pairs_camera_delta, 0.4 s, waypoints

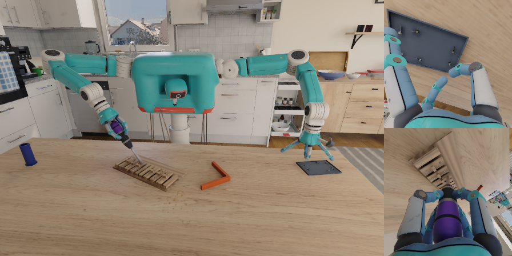R -305 29 901, 53 83 18, 81 -43 -40, 29, tips 0 -21 123, 20 0 122, 0 21 122, -21 0 122. L 498 128 908, 2 92 40, -39 37 -84, 8, tips 0 11 111, 96 0 108, 0 -11 111, -97 0 108. Base. Camera 535, -2 -92 -40

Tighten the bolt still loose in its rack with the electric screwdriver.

R: position x=-3 y=-6 z=-1 rotation rx=+0.1 ry=+0.0 rz=+0.1 grip=-15 thumb thumb_x=+0 thumb_y=+23 thumb_z=-13 index index_x=-30 index_y=-2 index_z=-19 middle middle_x=+1 middle_y=-32 middle_z=-21 ring ring_x=+31 ring_y=-2 ring_z=-20 | L: position x=-1 y=+0 z=+1 rotation rx=+0.3 ry=+9.9 rz=+4.3 grip=+4 thumb thumb_x=+0 thumb_y=+2 thumb_z=+0 index index_x=+0 index_y=+0 index_z=+0 middle middle_x=+0 middle_y=-3 middle_z=+0 ring ring_x=+0 ring_y=+0 ring_z=+0 | base forward=+0 left=+0 turn_left=+0.0
